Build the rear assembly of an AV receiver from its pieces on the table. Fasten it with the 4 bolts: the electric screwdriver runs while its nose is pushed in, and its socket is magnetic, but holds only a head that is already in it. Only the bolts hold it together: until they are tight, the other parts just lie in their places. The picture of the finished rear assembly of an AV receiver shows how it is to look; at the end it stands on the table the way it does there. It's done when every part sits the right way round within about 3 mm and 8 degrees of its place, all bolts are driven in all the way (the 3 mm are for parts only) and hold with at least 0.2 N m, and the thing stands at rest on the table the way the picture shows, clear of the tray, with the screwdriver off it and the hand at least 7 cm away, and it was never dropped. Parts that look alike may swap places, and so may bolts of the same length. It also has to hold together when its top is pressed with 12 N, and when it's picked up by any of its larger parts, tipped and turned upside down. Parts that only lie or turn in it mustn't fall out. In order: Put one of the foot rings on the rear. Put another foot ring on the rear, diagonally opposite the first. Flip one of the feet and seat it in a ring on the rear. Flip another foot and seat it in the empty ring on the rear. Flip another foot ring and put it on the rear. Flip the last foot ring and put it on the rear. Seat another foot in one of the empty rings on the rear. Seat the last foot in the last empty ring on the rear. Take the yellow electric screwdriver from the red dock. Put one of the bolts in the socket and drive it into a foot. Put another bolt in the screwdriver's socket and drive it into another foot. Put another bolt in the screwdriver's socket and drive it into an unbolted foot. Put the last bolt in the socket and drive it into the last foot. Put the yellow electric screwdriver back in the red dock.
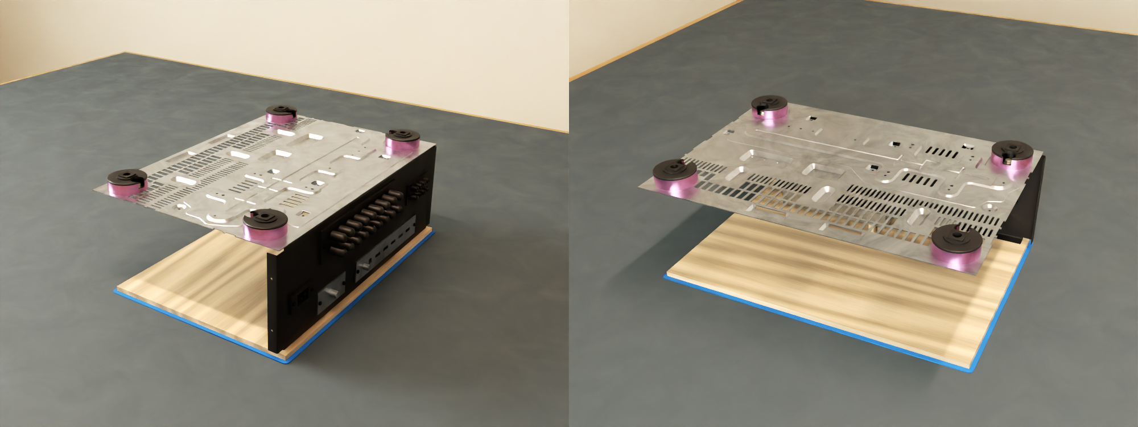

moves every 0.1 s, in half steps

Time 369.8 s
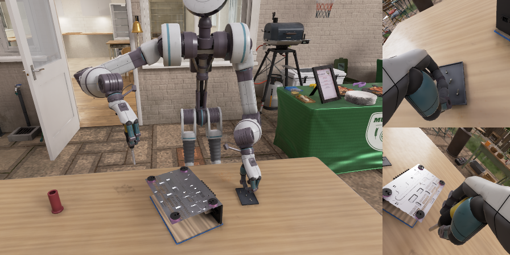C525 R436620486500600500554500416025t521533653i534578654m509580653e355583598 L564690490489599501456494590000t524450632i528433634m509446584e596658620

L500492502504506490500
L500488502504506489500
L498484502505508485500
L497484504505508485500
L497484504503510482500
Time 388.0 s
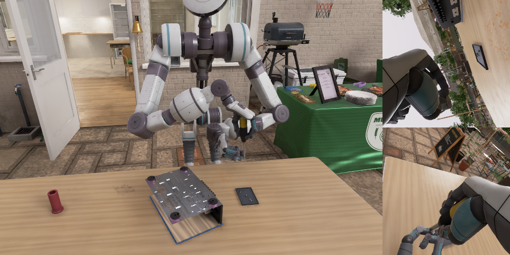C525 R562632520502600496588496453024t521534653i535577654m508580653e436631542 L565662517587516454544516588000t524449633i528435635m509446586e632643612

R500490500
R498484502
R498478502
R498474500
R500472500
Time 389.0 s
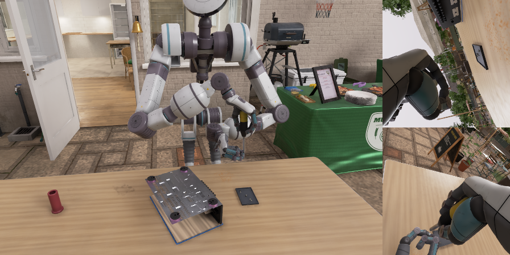C525 R562625520502600496588497453024t521534653i535577654m508580653e438628539 L565662517587516454544516588000t524449633i528435635m509446586e632643612

hold
Rt503533489
hold
hold
hold
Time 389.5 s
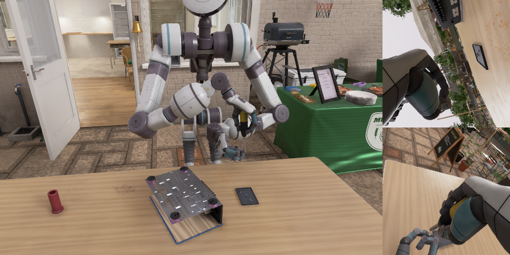C525 R562625520502600496588497453024t521534653i535578654m508580654e439628539 L565662517587516454544516588000t524449633i528435635m509446586e632643612

hold
hold
hold
hold
hold
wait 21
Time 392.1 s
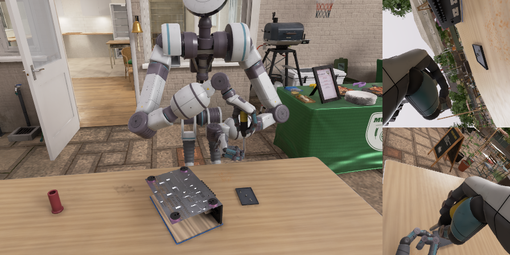C525 R562625520502600496588497453024t521534653i535578654m508580654e439628539 L565662517587516454544516588000t524449633i528435635m509446586e632643612

hold
hold
hold
hold
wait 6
R498496500
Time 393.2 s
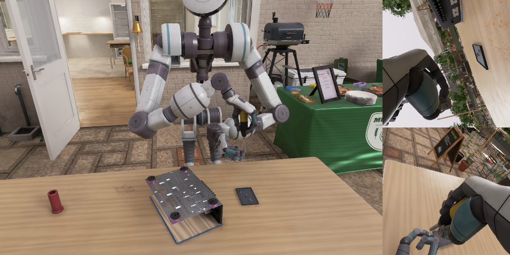C525 R562625520502600496588497453024t521534653i535578654m508580654e439628539 L565662517587516454544516588000t524449633i528435635m509446586e632643612

R494486499
R490474498500498500500
R478454496498494498500
R467440494498492498500
R453424492498490498500
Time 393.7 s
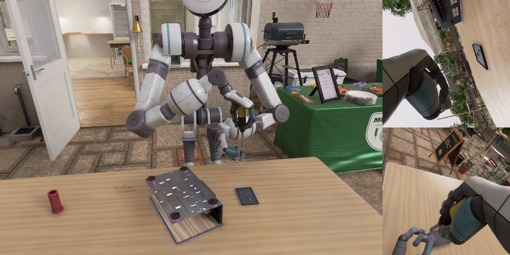C525 R558617519503600496590495456024t521534653i535578654m508580654e436625536 L565662517587516454544516588000t524449633i528435635m509446586e632643612

R443416488500490498500
R432414484501488496500
R424422484501488496500
R416432483500488498500
R410442482500490498500
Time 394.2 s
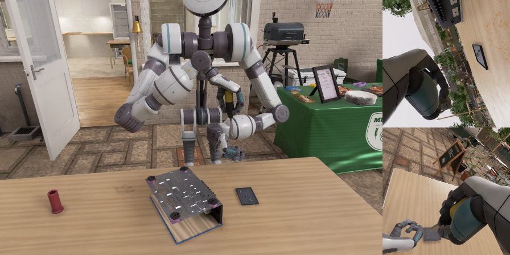C525 R541598516507600495593492465024t521534653i535578654m508580654e423614532 L565662517587516454544516588000t524449633i528435635m509446586e632643612

R404454479500490498500
R400466478500488498500
R396480480500488498500
R394494479501490496500
R394512479501490496500e405490579
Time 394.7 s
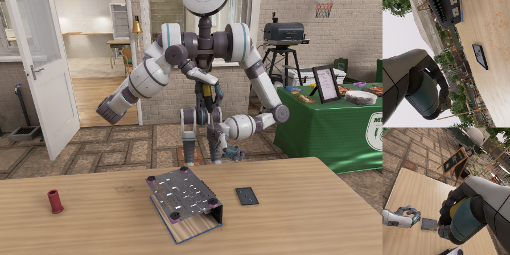C525 R519590511510599496596490474024t521534653i535578654m508580654e399607542 L565662517587516454544516588000t524449633i528435635m509446586e632643612

R396524480500488498500
R402536481500488498500
R406546481500490498500
R414560483500490498500
R420570484500488498500e451500583
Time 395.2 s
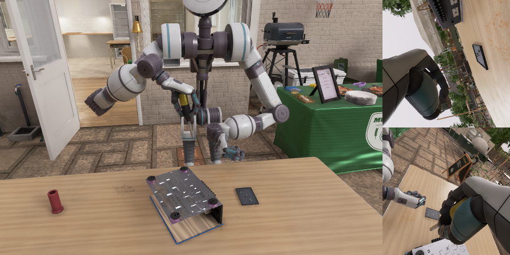C525 R493600506514599497598486484024t521534653i535577654m508580654e378605565 L565662517587516454544516588000t524449633i528435635m509446587e632643612

R429578486500488498500
R437582487500490498500
R447580491500490498500
R459570493500492500500
R472550495500494500500
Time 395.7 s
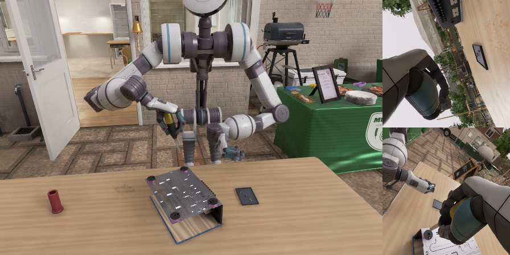C525 R478620503517598498598483493024t521534653i535577654m508580654e372606581 L565662517587516454544516588000t524449633i528435635m509446586e632643612

R484532497500496500500
R492514499
hold
hold
hold
R500498500
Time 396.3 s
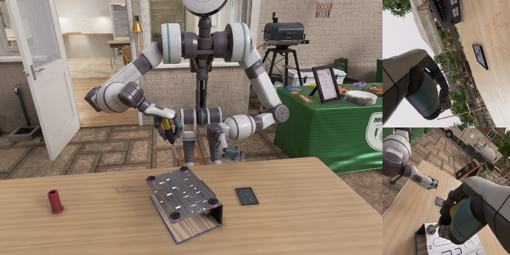C525 R476625503517598499598483495024t521534653i535577654m508580654e371607583 L565662517587516454544516588000t524449633i528435635m509446586e632643612

hold
hold
Le489512527
Le477520549
Le471524562
Le470522558
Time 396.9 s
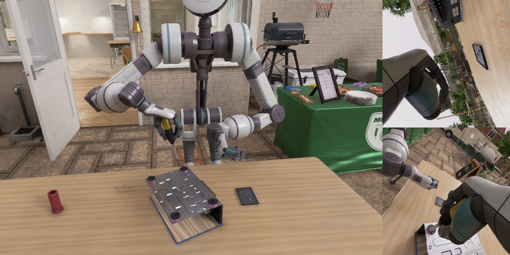C525 R476625503517598498598483495024t521534653i535577654m508580654e371607583 L565662517587516454543516589000t524449633i528435635m509446587e628646620

Le469520560
Le465520559
Le468516553
hold
hold
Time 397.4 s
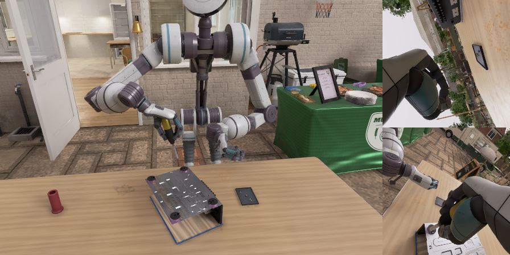C525 R476625503517598499598483495024t521534653i535577654m508580654e371607583 L565662517587516454544516589000t524449633i528435635m509446587e621651633

hold
hold
hold
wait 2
L500498500
L501496496501504504500
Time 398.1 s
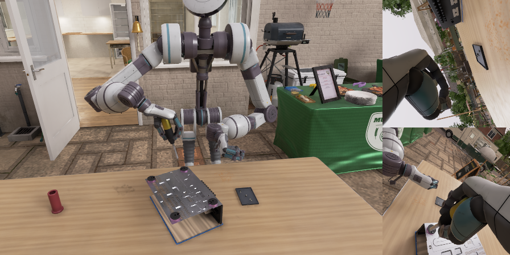C525 R476625503517598499598483495024t521534653i535577654m508580654e371607583 L565662517587516454544516588000t524449633i528435635m509446587e621650633

L499490492505508507500
L500482486508514512500
L501478480511518518500
L503474474514524523500
L501474470516526523500
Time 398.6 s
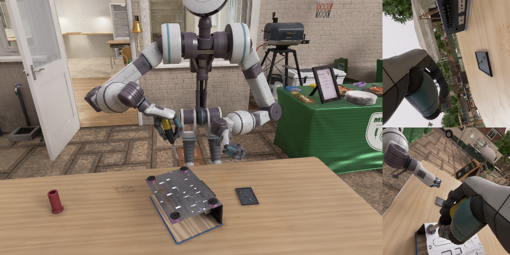C525 R476625503517598499598483495024t521534653i535577654m508580654e371607583 L565659514580527447551515585000t524449633i528435635m509446587e629647631

L502476464516528523500
Rt503532488 L501482462518528524500
L501488462521528522500
L501492462521528522500
L503496460521528520500
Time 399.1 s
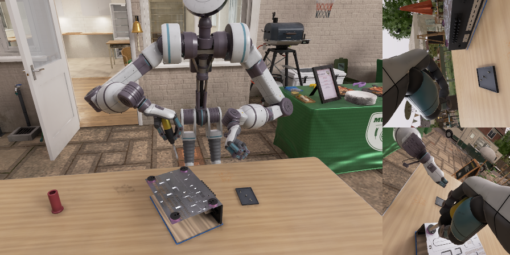C525 R476625503517598499598483495024t521534653i535578654m508580654e371607583 L564656504559549437567513573000t524449633i528435635m509446587e643637623

L503502458523528520500
L503506458525528519500t500501500i499499500m500500502
L503512460525528519500t500503500i499496500m499500505
L503514460525528517500t500504500i499495500m500500503
L505520462528528515500t500503500i499497500m500500503
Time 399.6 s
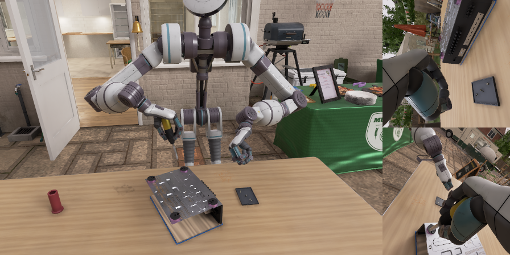C525 R476625503517598499598483495024t521534652i535578654m508580654e371607583 L563658494533571438582511557000t524452633i527431635m509446590e657623611

L505520462528528515500t500502500i500498500m500500503
L504526464528528513500
L504528466530528513500t500501500
L504530468530528511500t500501500i500499500
L504532468531528509500
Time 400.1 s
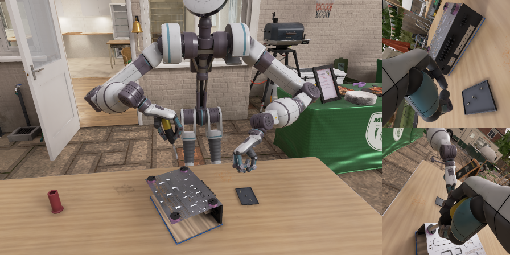C525 R476625503517599499598483495024t521534652i535578654m508580654e371607583 L562665486512586451592509539000t524454633i527429635m509446593e665607594

L503534470531528508500
L503534472532526506500
L503534474530526505500t500501500e483464426
L501536474530528503500
L501536474530528501500
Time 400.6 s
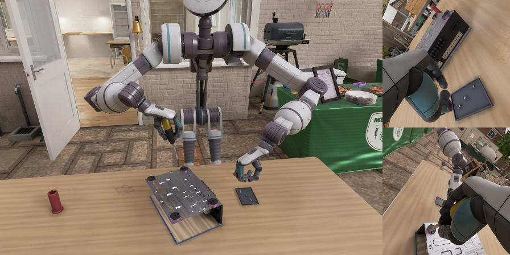C525 R476625503517599498598483495024t521534652i535578654m508580654e371607583 L562674480500596472598505518000t524455633i527429635m509446593e663596577

L500540480533528500500
L499540482531526497500t500501500
L498538479529526497500
L497538481529526495500
L497536485525524494500
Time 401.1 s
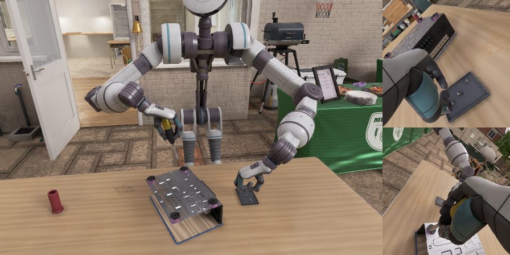C525 R476625503517599499598483495024t521534652i535578654m508580654e371607583 L562684476497600498600503496000t524456633i527429635m509446593e649600561

L498528487521518494500
Ri496485495 L499522494515512495500
L499512496509508495500
hold
L500500500
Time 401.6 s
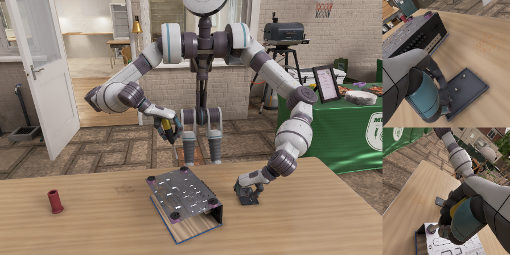C525 R476625503517598499598483495024t521534652i533578654m508580654e371607583 L562689475501600510599501486000t524456633i527429635m509446593e639602553

hold
L502500500500500500500
hold
Rt503532489 L500500500
hold
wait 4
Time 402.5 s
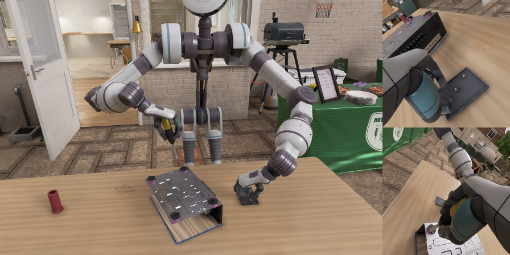C525 R476625503517598499598483495024t521534653i533578654m508580654e371607583 L562689475501600510599500486000t524456633i527429635m509446593e639602553

hold
hold
hold
hold
hold
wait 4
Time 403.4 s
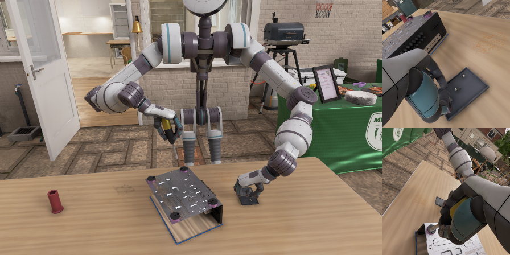C525 R476625503517598499598483495024t521534653i533578654m508580654e371607583 L562689475501600510599500486000t524456633i527429635m509446593e639602553

hold
hold
hold
Rt502532489
hold
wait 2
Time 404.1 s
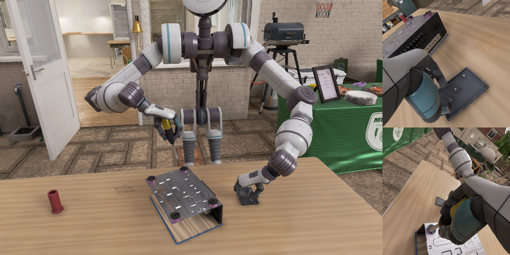C525 R476625503517598499598483495024t520534653i533578654m508580654e371607583 L562689475501600510599500486000t524456633i527429635m509446593e639602553

hold
hold
hold
hold
hold
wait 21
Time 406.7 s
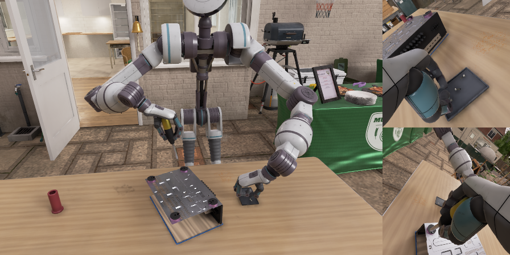C525 R476625503517598499598483495024t520534653i533578654m508580654e371607583 L562689475501600510599500486000t524456633i527429635m509446593e639602553

R500498500
R505504493
R509512485
R514522476
R517528473
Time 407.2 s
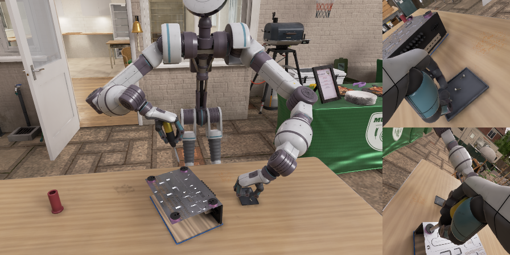C525 R478628499517598499598483495024t520534653i533578654m508580654e373609581 L562689475501600510599500486000t524456633i527429635m509446593e639602553

R516528478i498485495
R512524490
R505518497
R502516500
R502510502
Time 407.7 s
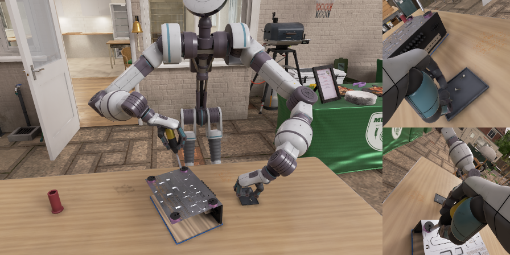C525 R480634497517598499598483495024t520534653i534578654m508580654e377612579 L562689475501600510599500486000t524456633i527429635m509446593e639602553

R502506502
R502500500
Rt503532489
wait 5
Ri497485495
R500498500
R500500500t504532489
hold
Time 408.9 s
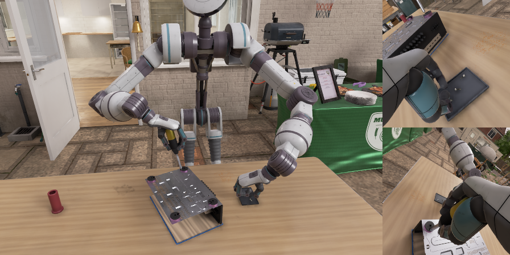C525 R480635497517598499598483495024t520534653i534578654m508580654e377613580 L562689475501600510599500486000t524456633i527429635m509446593e639602553

hold
hold
hold
R500498500
R500500500
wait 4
Rm500484493
hold
hold
hold
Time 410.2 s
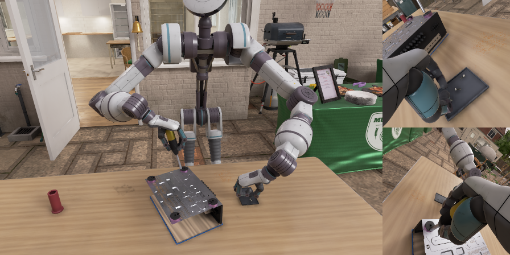C525 R480635497517598499598483495024t520534653i534578654m508580654e377613580 L562689475501600510599500486000t524456633i527429635m509446593e639602553

Re491486494
hold
R500498500
hold
R500500502
hold
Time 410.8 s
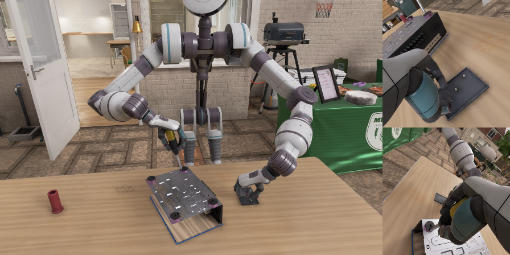C525 R480635497517598499598483495024t520534653i534578654m508580654e376612579 L562689475501600510599500486000t524456633i527429635m509446593e640602553

hold
hold
hold
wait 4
Re495490495
hold
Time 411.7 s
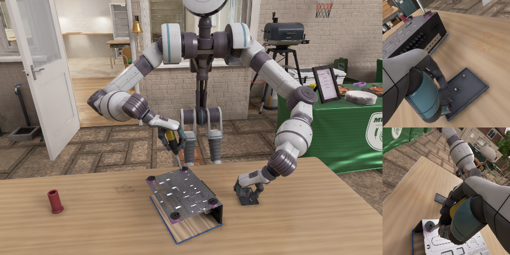C525 R480635497517598499598482495024t520534653i534578654m508580654e375611579 L562689475501600510599500486000t524456633i527429635m509446593e640602553

hold
R500498500
hold
R498498500
hold
R498500500
R498498500
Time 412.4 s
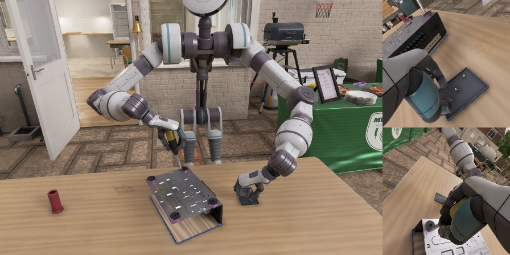C525 R480636497517598499598483495024t520534653i534578654m508580654e375610579 L562689475501600510599500486000t524456633i527429635m509446593e640602553

R498498500
R504498499501500504500
R513498498502500511500
R525494496503500519500
R529494495502500523500
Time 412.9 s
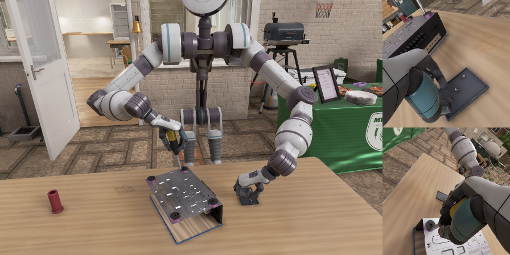C525 R481636497511599500599489495024t520534653i534578654m508580654e377610575 L562689475501600510599500486000t524456633i527429635m509446593e640602553

R533496496502500525500
R533498498502500525500
R531498499502500523500
hold
hold
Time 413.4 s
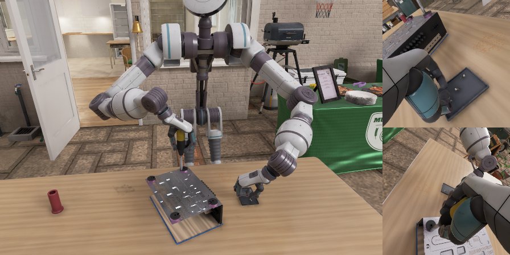C525 R488636496492600502600508495024t520534653i534578654m508580654e384611562 L562689475501599510599500486000t524456633i527429635m509446593e640602553

hold
R498500502
R500500500
hold
hold
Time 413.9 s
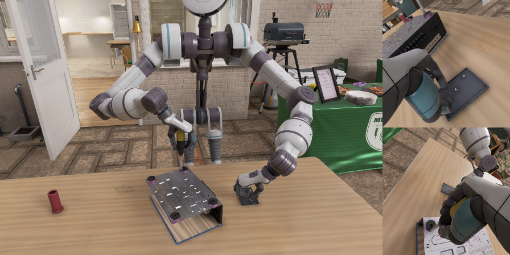C525 R487636496492600502600508495024t520534653i534578654m508580654e384611563 L562689475501600510599500486000t524456633i527429635m509446593e640602553

hold
hold
hold
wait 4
Re487476494
hold
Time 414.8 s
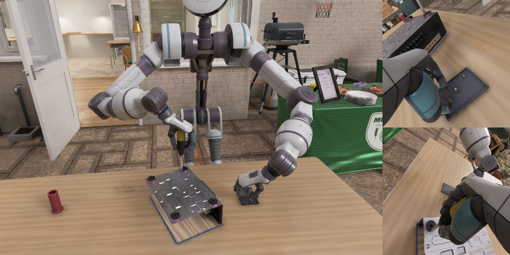C525 R488636496492600502600508495024t521534653i534578654m508580654e384610562 L562689475501600510599500486000t524456633i527429635m509446593e640602553

hold
hold
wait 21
Rt504532489
hold
R502500502
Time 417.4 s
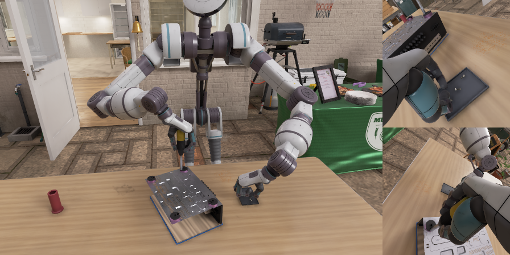C525 R488636496492600502600508495024t521534653i534578654m508580654e383608562 L562689475501600510599500486000t524456633i527429635m509446593e639602553

hold
hold
R502498502
hold
R504500503
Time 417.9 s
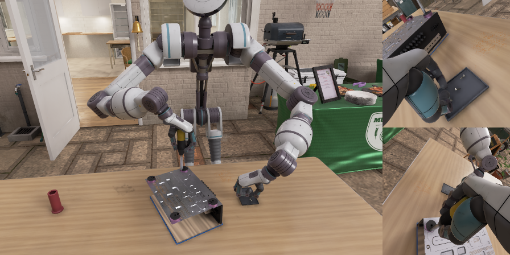C525 R488636497492600502600508495024t521534653i534578654m508580654e383608562 L562689475501599510599500486000t524456633i527429635m509446593e639602553

R502498500
R502498498
R501498494
R499500496
R498500500
